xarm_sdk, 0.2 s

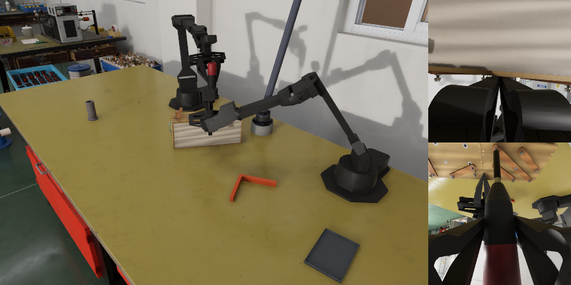R 217 -101 269, 29 68 -67, -92 39 0, 35. L 272 -65 135, -57 -76 -31, 80 -60 -1, 0. Camera 1002 781 664, -58 -64 -50, -74 67 1
right.set_servo_cartesian([217.2, -100.7, 268.8, -179.8, 48.0, -112.7])
right.set_gripper_position(456)
left.set_servo_cartesian([272.4, -65.3, 134.6, -177.5, 71.8, 55.5])
left.set_gripper_position(0)

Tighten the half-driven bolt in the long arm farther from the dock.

right.set_servo_cartesian([217.2, -100.6, 268.3, -179.8, 48.1, -112.7])
right.set_gripper_position(327)
left.set_servo_cartesian([272.4, -65.3, 134.6, -177.7, 71.7, 55.3])
